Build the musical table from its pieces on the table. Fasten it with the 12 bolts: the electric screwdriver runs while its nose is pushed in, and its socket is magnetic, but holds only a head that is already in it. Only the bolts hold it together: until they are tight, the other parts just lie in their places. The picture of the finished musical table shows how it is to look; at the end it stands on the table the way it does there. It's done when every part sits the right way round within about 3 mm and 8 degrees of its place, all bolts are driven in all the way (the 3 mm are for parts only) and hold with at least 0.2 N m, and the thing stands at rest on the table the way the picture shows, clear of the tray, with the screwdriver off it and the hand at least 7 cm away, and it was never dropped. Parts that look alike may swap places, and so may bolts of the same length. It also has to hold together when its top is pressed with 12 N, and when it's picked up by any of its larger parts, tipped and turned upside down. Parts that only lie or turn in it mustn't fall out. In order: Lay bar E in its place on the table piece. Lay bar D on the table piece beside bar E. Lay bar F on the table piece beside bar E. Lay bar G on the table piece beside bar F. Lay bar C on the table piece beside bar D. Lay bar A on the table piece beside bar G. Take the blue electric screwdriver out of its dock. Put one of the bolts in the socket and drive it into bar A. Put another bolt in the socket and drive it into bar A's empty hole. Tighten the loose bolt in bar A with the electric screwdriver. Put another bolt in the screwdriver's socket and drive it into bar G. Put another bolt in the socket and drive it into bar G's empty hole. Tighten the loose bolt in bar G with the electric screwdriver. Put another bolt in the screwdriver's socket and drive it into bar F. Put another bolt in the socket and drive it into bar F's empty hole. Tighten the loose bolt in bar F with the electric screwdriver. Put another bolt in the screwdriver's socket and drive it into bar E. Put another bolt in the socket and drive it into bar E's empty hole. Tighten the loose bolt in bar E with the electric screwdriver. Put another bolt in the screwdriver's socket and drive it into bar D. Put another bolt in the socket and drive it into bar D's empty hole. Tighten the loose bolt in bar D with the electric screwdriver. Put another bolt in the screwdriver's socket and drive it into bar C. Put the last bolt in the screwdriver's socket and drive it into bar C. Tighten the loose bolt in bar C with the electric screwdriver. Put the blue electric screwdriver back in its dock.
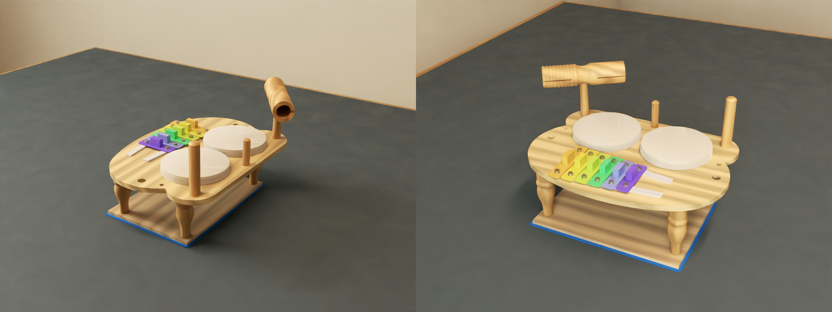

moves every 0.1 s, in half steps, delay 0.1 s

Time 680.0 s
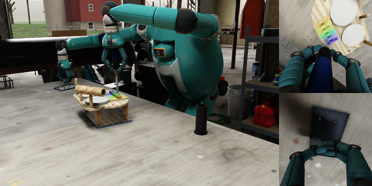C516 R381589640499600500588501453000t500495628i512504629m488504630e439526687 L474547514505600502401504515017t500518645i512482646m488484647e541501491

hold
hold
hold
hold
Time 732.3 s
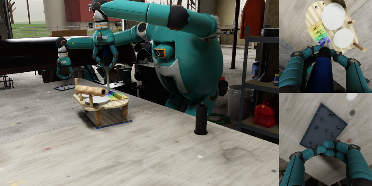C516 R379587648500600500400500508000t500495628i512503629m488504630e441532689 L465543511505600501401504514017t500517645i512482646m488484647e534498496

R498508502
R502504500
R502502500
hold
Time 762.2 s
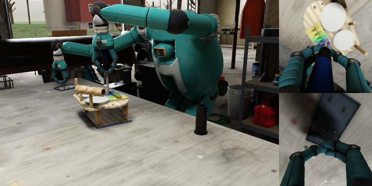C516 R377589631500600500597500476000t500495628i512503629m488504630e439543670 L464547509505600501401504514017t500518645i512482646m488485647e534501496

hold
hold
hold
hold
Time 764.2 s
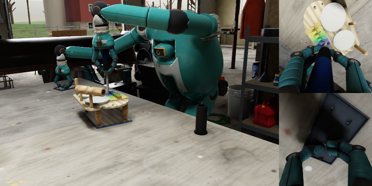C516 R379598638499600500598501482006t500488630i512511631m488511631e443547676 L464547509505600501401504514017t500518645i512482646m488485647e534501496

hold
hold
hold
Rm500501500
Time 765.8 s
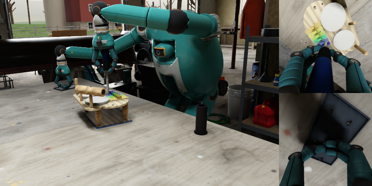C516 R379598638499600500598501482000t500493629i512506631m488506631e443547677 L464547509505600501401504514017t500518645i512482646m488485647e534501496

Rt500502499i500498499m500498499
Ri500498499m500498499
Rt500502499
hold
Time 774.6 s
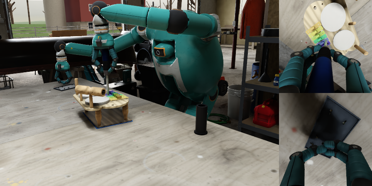C516 R379590637500600500599500483000t500495628i512505630m488504630e441543677 L464546509505600502401504514017t500518645i512482646m488485647e534500496

R523478481488466492500e495480515 L529480513e524476485
R529482472486456491500 L545492520
R534486467484452491500e497480515 L543506520502500498500
R536492466482452491500 L527522513
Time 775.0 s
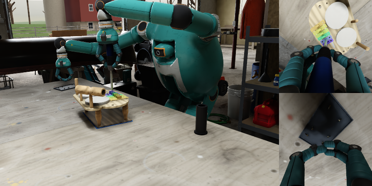C516 R386585631508599491598494516000t500495628i512504630m488504630e441540680 L472543513505600501401505514017t500518645i512482646m488485647e540498492

R533492471480452492500 L511522506
R533490471478452494500 L502512502
R535488471477454496500e500490512
R537488470477454496500 L500500500
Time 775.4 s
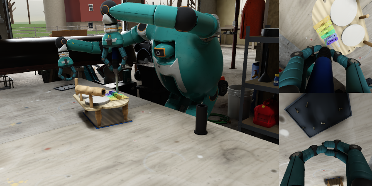C516 R394583624518596480586495551000t500495628i512504630m488504630e441539682 L474546514505600502401505514017t500518645i512482646m488485647e541499491

R535488469475454497500
R534488467473454497500 L500500502
R533488469473456499500
R531488469472456502500 L501500504
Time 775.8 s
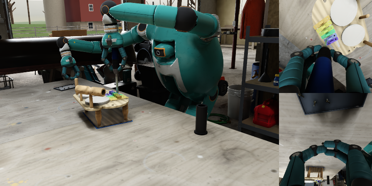C516 R401580617526592471566505575000t500495628i512504630m488504630e441540682 L474547514505600502401505514017t500518645i512482646m488485647e541499491

R532490467470458504500
R532490467470458504500 L498498502
R533490469468458504500 L498498500
R535490469467460507500 L498498498
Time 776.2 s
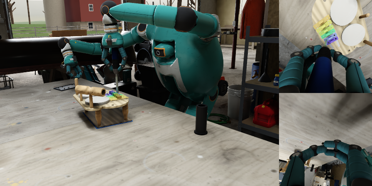C516 R409578609536584460535528590000t500495628i512504630m488504630e443543681 L474547514505600502401505515017t500518645i512482646m488485647e541499491

R535492471467462507500 L499498496
R533490471467462509500 L501498496
R533490469465462509500 L504500497
R531490471463464509500 L504502499
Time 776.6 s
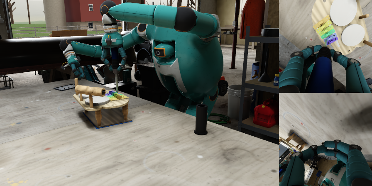C516 R416576603543577452509549587000t500495628i512504630m488504630e444548680 L474546514506600502401505515017t500518645i512482646m488485647e541499491

R533492471463466511500 L502506502
R535492469462466512500 L500510502
R536492466462468514500 L500512502
R536490464460470514500e517534482 L500512502
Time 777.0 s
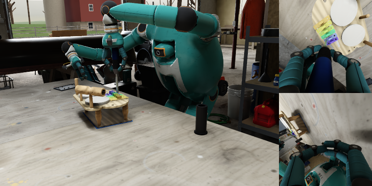C516 R423573596551566444483571568000t500495628i512504630m488504630e447554678 L474547514505600502401505514017t500517645i512482646m488485647e541500491

R534488467460470514500 L500510502
R535490469460472514500
R533488469458474516500 L500508500
R533490469456476517500
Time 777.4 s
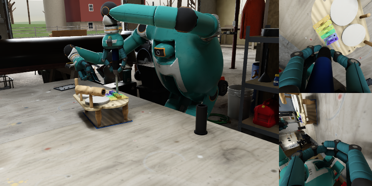C516 R431571589557554438462584538000t500495628i512504630m488504630e451561674 L474548514505600502401505514017t500518645i512482646m488485647e541500491

R532490467457476519500
R532488467457478519500
R532488467457480519500 L502506502
R533490469457482519500
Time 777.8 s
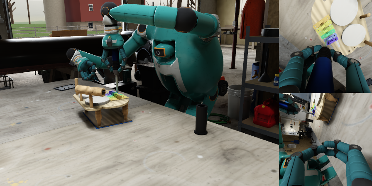C516 R439568581561541433446584502000t500495628i512504630m488504630e455567669 L474548514505600502401505514017t500518645i512482646m488485647e541500491

R531492471460484516500
R528494476470488512500e522526475 L500508500
R522500479481494508500
R518506480493498504500 L502508500
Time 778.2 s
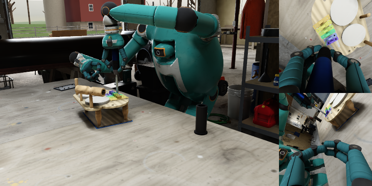C516 R446566575564530430437574474000t500495628i512504630m488504630e459572665 L474548514505600502401505514017t500518645i512482646m488485647e541500491

R517506482
R515506485 Lm500516493
R512506487 L500506500
R508504490 L500502500
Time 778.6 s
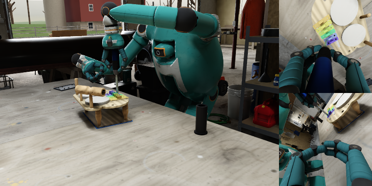C516 R449568572565530430437573473000t500495628i512504630m488504630e461574663 L474548514505600502401505514017t500518645i512482646m488485647e541500491

R503502493 L500498500m500517493
L500498500
L500498500
hold
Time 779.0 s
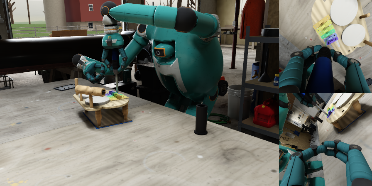C516 R449568571565530430437573473000t500495628i512504630m488504630e461574663 L474547514505600502401505514017t500518645i512482646m488485647e541500491

hold
hold
hold
hold
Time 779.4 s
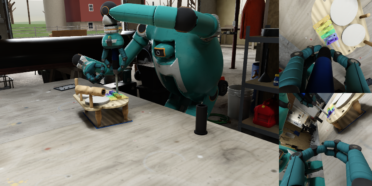C516 R449568571565530430437573473000t500495628i512504630m488504630e461574663 L474547514505600502401505515017t500518645i512482646m488485647e541500491

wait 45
Lt500474486
hold
hold
hold
hold
hold
hold
hold
hold
hold
hold
hold
hold
hold
hold
hold
hold
hold
hold
hold
hold
hold
hold
hold
hold
hold
hold
hold
hold
hold
L502496500
L502492500
L500484500
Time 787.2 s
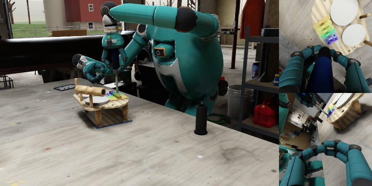C516 R449568571565530430437573473000t500495628i512504630m488504630e461574663 L474547514505600502401505515017t500518645i512482646m488485647e541500491

L501468504503500504500
L500458512507500507500
L496462529512500510500
L489474549514500511500e502490500
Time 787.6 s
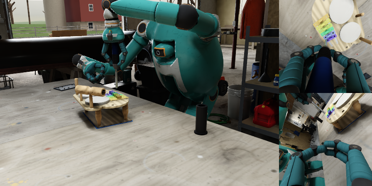C516 R449568571565530430437573473000t500495628i512504630m488504630e461574663 L473540517501600507401499515017t500518645i512482646m488485647e543497490

L482484563515500513500
L477490568513500514500
L476492572515500513500
L477496572515500513500
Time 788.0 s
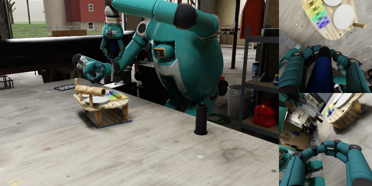C516 R449568571565530430437573473000t500495628i512504630m488504630e461574663 L468537534490598520402487514017t500518645i512482646m488485647e540498492

L477494570515500513500
L475494568515500513500
L474494564515500513500
L474494564515500513500
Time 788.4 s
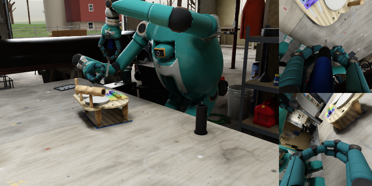C516 R449568571565530430437573473000t500495628i512504630m488504630e461574663 L462536549480593530404475512017t500518645i512482646m488485647e536500494

L475498560513500514500
L480502553511500512500
L487506535507500507500
L492510520
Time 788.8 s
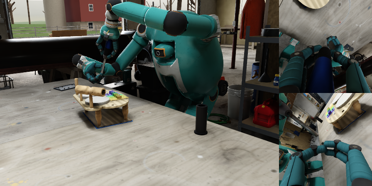C516 R449568571565530430437573473000t500495628i512504630m488504630e461574663 L458537559474590536406468510017t500518645i512482646m488485647e533503496

L495508507
L498504502
hold
L500500502
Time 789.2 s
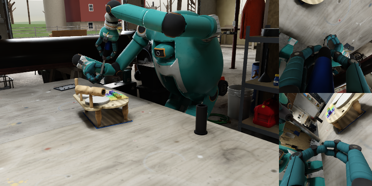C516 R449568571565530430437573473000t500495628i512504630m488504630e461574663 L458538560474589536406468510017t500518645i512482646m488485647e532504497

hold
hold
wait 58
L500498500502496500500
L498500502507482495500
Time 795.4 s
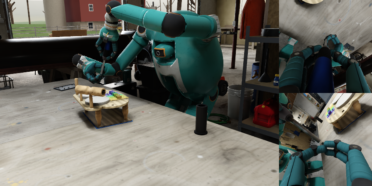C516 R449568571565530430437573473000t500495628i512504630m488504630e461574663 L458538560474589536406468509017t500518645i512482646m488485647e532504497

L496504503510472490500
L496506503512468487500
L496504503511466486500
L498502500511466486500
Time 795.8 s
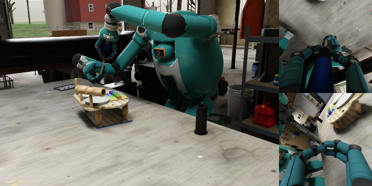C516 R449568571565530430437573473000t500495628i512504630m488504630e461574663 L457539561473589538404476487017t500518645i512482646m488485647e532505497

L500502500512468487500
L502504498512468487500
L502506498512468487500
L502504498512466487500m500516493
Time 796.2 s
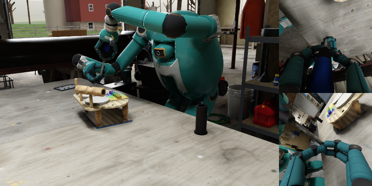C516 R449568571565530430437573473000t500495628i512505630m488504630e461574663 L457540561472588539410489459017t500518645i512482646m488485647e533505496

L502504498510470490500
L502504498505484495500
L502502500502496498500
L502500502
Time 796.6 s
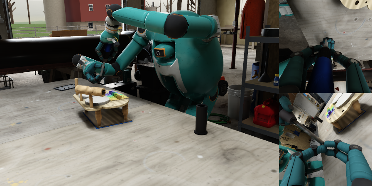C516 R449568571565530430437573473000t500495628i512506630m488504630e461574663 L457541560471587539416496446017t500518645i512482646m488485647e534506495

L501500504
L499500504
L497498505
L496498501
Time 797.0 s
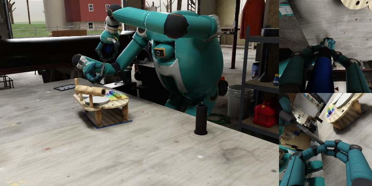C516 R449568571565530430437573473000t500495628i512506630m488504630e461574663 L457540561471587539416496446017t500518645i512482646m488485647e534505496

L495500497
L497500495
L501502496
Ri500497499 L505502497
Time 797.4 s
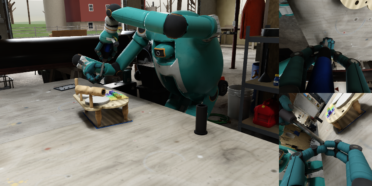C516 R449568571565530430437573473000t500495628i512506630m488504630e461574663 L457541560471587539416496446017t500518645i512482646m488485647e534506495

L506502501
L505500505
L502500508
L497498507
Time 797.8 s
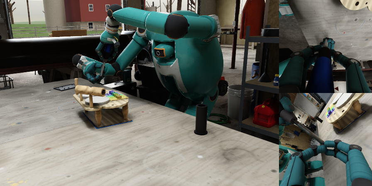C516 R449568571565530430437573473000t500495628i512505630m488504630e461574663 L457541560470587539416496446017t500518645i512482646m488485647e534506495

L497498505
L496498501
L496500499500506500500
L500500498495518505500
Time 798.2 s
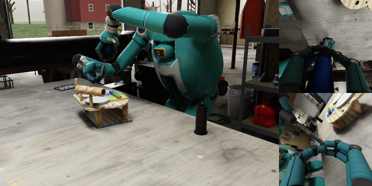C516 R449568571564530430437573473000t500495628i512505630m488504630e461574663 L457541561471588539416496447017t500518645i512482646m488485647e533505496

L502502500490528512500
L502500502489532514500
L500500502488534513500
L500500502488534513500
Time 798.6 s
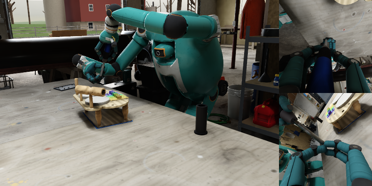C516 R449568571565530430437573473000t500495628i512505630m488504630e461574663 L457541560472588538407485466017t500518645i512482646m488485647e533506496

L500500502488532513500
L500500502488532513500
L500500502488534511500
L500502502488534511500
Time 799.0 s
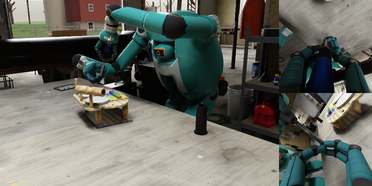C516 R449568571565530430437573473000t500495628i512505630m488504630e461574663 L457541561473589537404473495017t500518645i512482646m488485647e532506497

L501502504488532513500
L500502502488532513500
L500500502488534513500
L500500502488534513500
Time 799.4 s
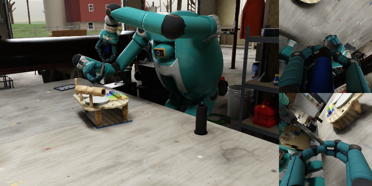C516 R449568571564530430437573473000t500495628i512505630m488504630e461574663 L457541561473589536409464522017t500518645i512482646m488485647e531506497

L500500502488534513500
L502500502488532513500
L502500502488532513500
L500500502488534513500
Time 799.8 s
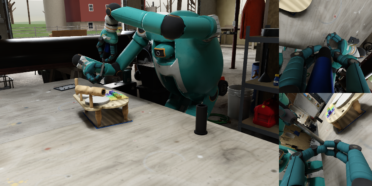C516 R449568571565530430437573473000t500495628i512505630m488504630e461574663 L457541561473590534422459547017t500518645i512482646m488485647e531506497

L500500502490530510500
L500500502495516505500
hold
L500500500
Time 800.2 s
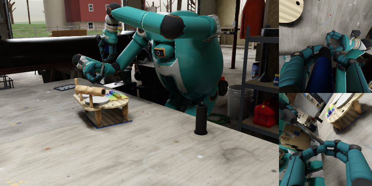C516 R449568571565530430437573473000t500495628i512505630m488504630e461574663 L457541561473590533432457559017t500518645i512482646m488485647e531506498

hold
Le495524507
hold
hold
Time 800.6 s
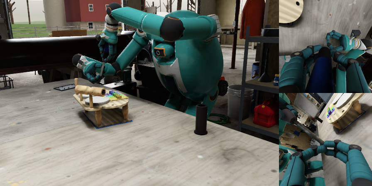C516 R449568571564530430437573473000t500495628i512505630m488504630e461573663 L457540561473590533431457559017t500518645i512482646m488485647e530509498

R502502500
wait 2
L500498500
L500496500
L502494498
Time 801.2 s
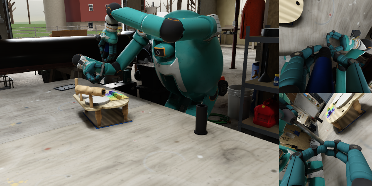C516 R449568571565529430437573473000t500495628i512505630m488504630e461574663 L457541561473590533431458559017t500518645i512482646m488485647e530509498

L504490497
L505484495
L505480495
L505484495
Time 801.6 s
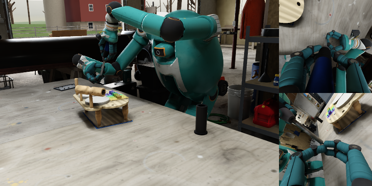C516 R449568571565530430437573473000t500495628i512503629m488504630e461574663 L458538560473590534431457559017t500518645i512482646m488485647e531508498

L503490495
hold
hold
hold
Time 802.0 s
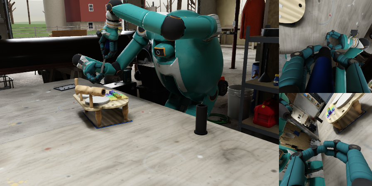C516 R449568571565530430437573473000t500495628i512503629m488504630e461574663 L459537560473590534431457559017t500518645i512482646m488485647e531507498

hold
hold
hold
hold
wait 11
